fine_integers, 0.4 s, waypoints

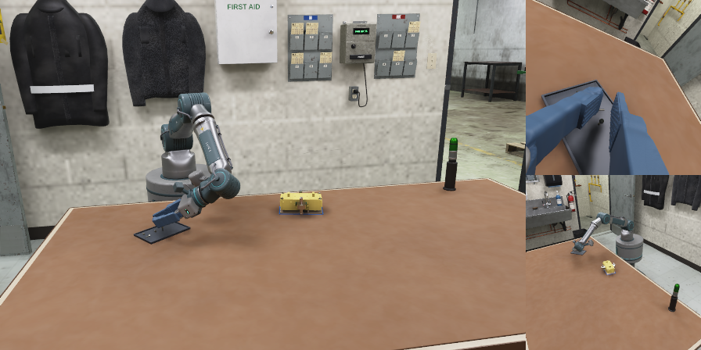R 591 270 46, 22 -85 -47, -93 -33 17, 16. Base. Camera 1638 1038 550, -89 -35 -28, -36 93 -2
59072,26977,4570,18761,-11833,9615,1629,0,0,0

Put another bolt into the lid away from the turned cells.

58469,27073,3763,16743,-12220,12414,1630,6,-9,0
